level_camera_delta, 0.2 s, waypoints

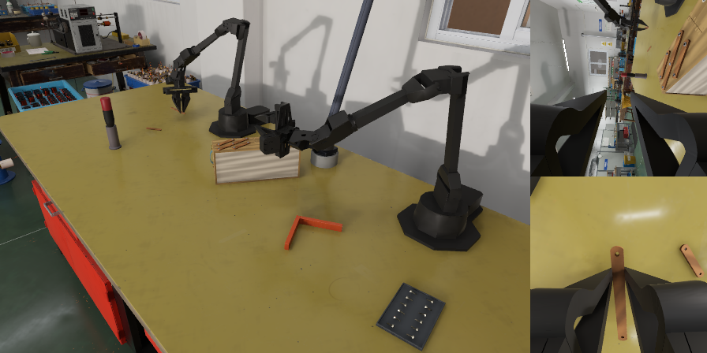R -369 602 1618, -4 99 -15, -79 -12 -60, 12. L -18 415 1022, -76 2 65, 3 100 -1, 26. Camera 664, 0 50 86, 100 -1 0

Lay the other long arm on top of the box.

R494487460491488505497 L498500499500499500500
